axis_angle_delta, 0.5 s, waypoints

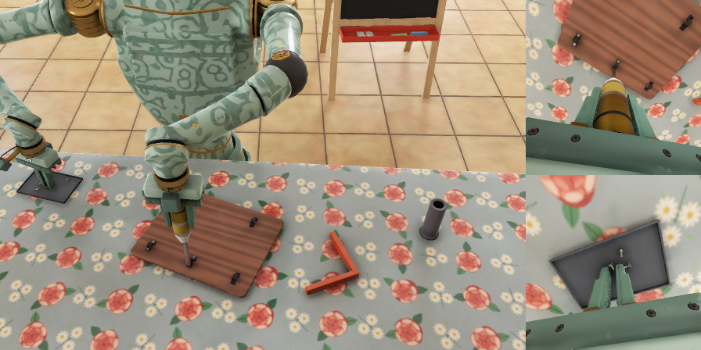R 358 -364 15, 0 0 -100, -33 -94 0, 10. L 598 70 175, 1 0 -100, 0 100 0, 37. Base. Camera 1279 308 1012, -70 -6 -71, -8 100 -1

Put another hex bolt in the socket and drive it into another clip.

right position: 0.0 0.0 0.0; rotation: 0.17 -0.90 0.40 0.1; gripper: 1.0
left position: 0.1 0.0 0.1; rotation: -0.13 0.99 -0.04 0.4; gripper: 2.7
base: 0.0 0.0 0.0
